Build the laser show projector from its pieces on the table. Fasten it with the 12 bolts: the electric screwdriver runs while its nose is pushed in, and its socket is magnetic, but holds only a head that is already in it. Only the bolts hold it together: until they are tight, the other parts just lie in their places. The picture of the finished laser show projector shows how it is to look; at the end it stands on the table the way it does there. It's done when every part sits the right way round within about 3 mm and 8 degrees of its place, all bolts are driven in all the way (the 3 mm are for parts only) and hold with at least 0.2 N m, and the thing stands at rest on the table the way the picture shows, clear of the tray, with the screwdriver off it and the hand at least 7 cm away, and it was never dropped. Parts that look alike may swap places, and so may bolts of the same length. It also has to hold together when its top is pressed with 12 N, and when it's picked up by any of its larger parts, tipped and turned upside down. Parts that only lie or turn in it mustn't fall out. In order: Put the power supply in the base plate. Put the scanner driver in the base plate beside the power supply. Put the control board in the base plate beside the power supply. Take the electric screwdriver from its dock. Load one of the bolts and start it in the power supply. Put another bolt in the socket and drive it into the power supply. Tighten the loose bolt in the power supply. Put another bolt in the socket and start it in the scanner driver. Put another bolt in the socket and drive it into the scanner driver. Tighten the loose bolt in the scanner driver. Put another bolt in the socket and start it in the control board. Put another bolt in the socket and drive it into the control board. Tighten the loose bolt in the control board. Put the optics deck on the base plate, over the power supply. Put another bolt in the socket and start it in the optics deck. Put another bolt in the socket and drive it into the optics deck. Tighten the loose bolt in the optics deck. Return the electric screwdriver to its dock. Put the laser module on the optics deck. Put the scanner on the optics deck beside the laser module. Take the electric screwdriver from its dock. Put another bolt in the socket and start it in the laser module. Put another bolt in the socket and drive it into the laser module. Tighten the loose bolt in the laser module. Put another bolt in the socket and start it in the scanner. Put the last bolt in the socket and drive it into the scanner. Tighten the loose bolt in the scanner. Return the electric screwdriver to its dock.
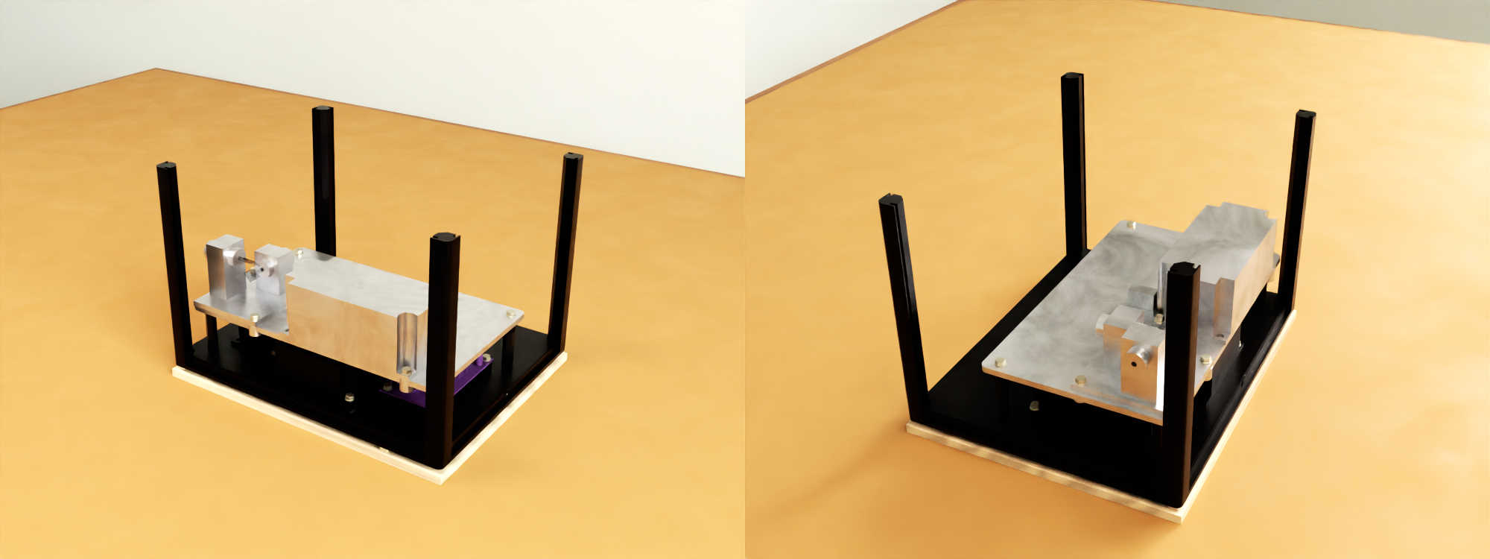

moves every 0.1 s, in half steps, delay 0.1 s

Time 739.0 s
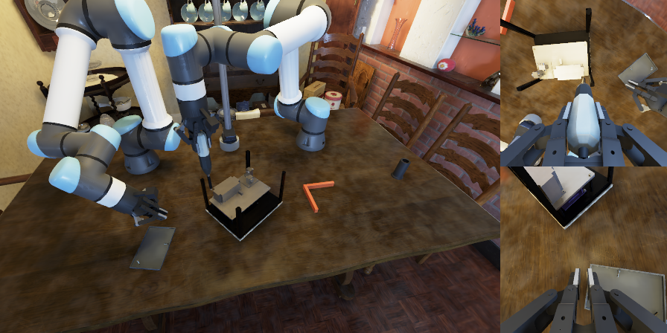C541 R427652361546587519504519402010 L464599387503600501426503433032

R494520472491518534500
R494520472491518534500
R494520472491516534500
R493520474491516534500
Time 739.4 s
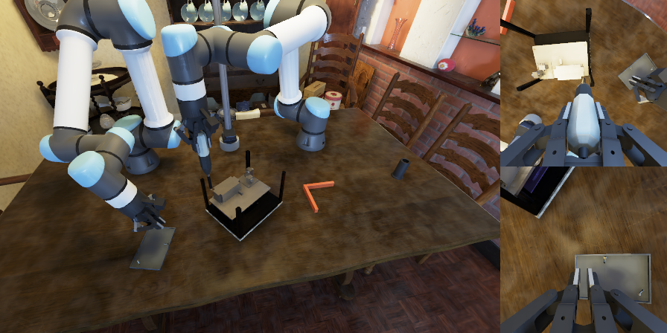C541 R426656355525596509488513402010 L464599387503600501426503433032

R493520477491516531500
R495516478492516529500
R498512483494512523500
R499508489496506515500
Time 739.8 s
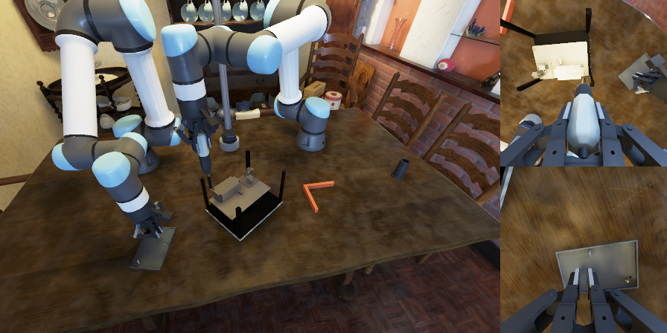C541 R425660349504600502474503403010 L464599387503600501426503433032

hold
hold
R500500500499500502500
hold
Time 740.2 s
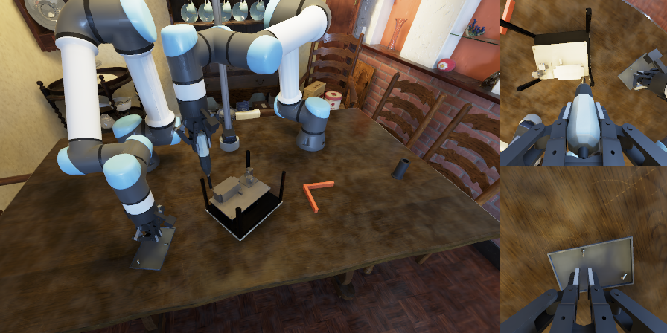C541 R424660349500600501473501404010 L464599387503600501426503433032

R500500500500500500500
hold
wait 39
R502502501500498500500 L500500500
R506506499500496500500 L501504498
